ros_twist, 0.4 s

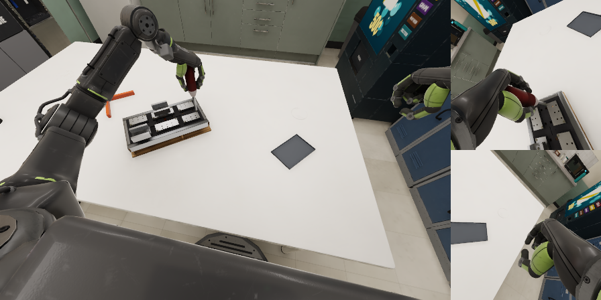R 484 -333 262, 1 0 -100, 98 17 1, 3, tips 18 34 106, 18 60 108, 6 43 74, -10 40 66, -21 39 60. L 575 232 189, -1 5 -100, -70 71 4, 27, tips 15 -23 124, 24 -64 125, 6 -65 125, -10 -43 57, -22 -42 51. Base. Head 12 56. Camera 93 14 552, 55 12 -83, 21 -98 0

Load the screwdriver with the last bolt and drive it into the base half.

right_twist: {linear: {x: 0.000, y: 0.000, z: 0.000}, angular: {x: 0.00, y: 0.00, z: 0.00}}
right_gripper: {position: 0.004}
right_thumb: {thumb_x: 0.000, thumb_y: 0.000, thumb_z: 0.000}
right_index: {index_x: 0.000, index_y: 0.000, index_z: 0.000}
right_middle: {middle_x: 0.000, middle_y: 0.000, middle_z: 0.000}
right_ring: {ring_x: 0.000, ring_y: 0.000, ring_z: 0.000}
right_little: {little_x: 0.000, little_y: 0.000, little_z: 0.000}
left_twist: {linear: {x: -0.006, y: 0.000, z: -0.003}, angular: {x: 0.00, y: 0.00, z: 0.00}}
left_gripper: {position: 0.012}
left_thumb: {thumb_x: 0.000, thumb_y: 0.000, thumb_z: 0.000}
left_index: {index_x: 0.000, index_y: 0.000, index_z: 0.000}
left_middle: {middle_x: 0.000, middle_y: 0.000, middle_z: 0.000}
left_ring: {ring_x: 0.000, ring_y: 0.000, ring_z: 0.000}
left_little: {little_x: 0.000, little_y: 0.000, little_z: 0.000}
cmd_vel: {linear: {x: 0.000, y: 0.000}, angular: {z: 0.000}}
head: {pan: 0.00, tilt: 0.00}
